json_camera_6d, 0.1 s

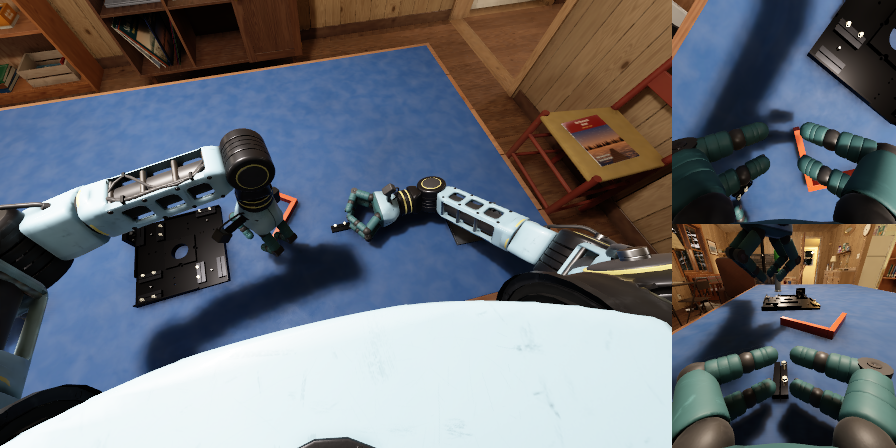R 20 -12 641, -96 27 4, -23 -87 43, 9, tips 19 -13 109, 19 13 109, -19 13 109, -19 -16 110. L -152 33 552, -11 56 82, -80 -54 26, 26, tips 19 21 109, 19 -21 109, -19 -21 109, -19 21 109. Base. Camera 1369, 0 -44 -90
{"right": {"position": [0.020, -0.012, 0.641], "rotation": [-0.152, -0.402, -0.903, -0.231, -0.874, 0.427], "gripper": 0.009, "thumb": [0.019, -0.013, 0.109], "index": [0.019, 0.013, 0.109], "middle": [-0.019, 0.013, 0.109], "ring": [-0.019, -0.016, 0.110]}, "left": {"position": [-0.152, 0.033, 0.552], "rotation": [-0.591, 0.627, -0.508, -0.799, -0.541, 0.261], "gripper": 0.026, "thumb": [0.019, 0.021, 0.109], "index": [0.019, -0.021, 0.109], "middle": [-0.019, -0.021, 0.109], "ring": [-0.019, 0.021, 0.109]}, "base": [0.000, 0.000, 0.000]}

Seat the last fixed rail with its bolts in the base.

{"right": {"position": [0.041, -0.027, 0.619], "rotation": [-0.203, -0.386, -0.900, -0.236, -0.873, 0.427], "gripper": 0.009, "thumb": [0.019, -0.012, 0.109], "index": [0.019, 0.012, 0.109], "middle": [-0.019, 0.013, 0.109], "ring": [-0.019, -0.013, 0.109]}, "left": {"position": [-0.092, 0.020, 0.579], "rotation": [-0.756, 0.501, -0.421, -0.643, -0.688, 0.335], "gripper": 0.026, "thumb": [0.019, 0.021, 0.109], "index": [0.019, -0.021, 0.109], "middle": [-0.019, -0.021, 0.109], "ring": [-0.019, 0.021, 0.109]}, "base": [0.000, 0.000, 0.000]}
